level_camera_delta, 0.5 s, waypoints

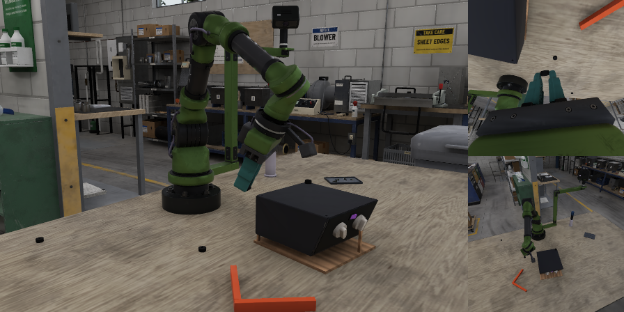R 22 216 807, -36 89 27, -39 12 -91, 16. Camera 378, 0 20 98, 100 0 0

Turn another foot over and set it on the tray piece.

R566492532483470444497
